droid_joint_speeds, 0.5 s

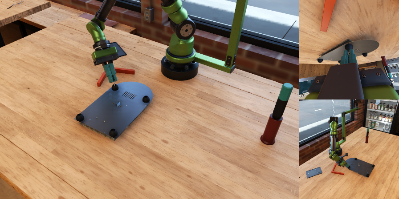R joints 38 27 -11 121 28 72 12, 297 -139 64, 27 57 -78, -90 43 0, 6. Camera 968 527 720, -63 -45 -63, -58 81 0

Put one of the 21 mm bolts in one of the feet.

[0.00, 0.03, 0.01, 0.00, 0.03, -0.03, -0.02, 1.00]
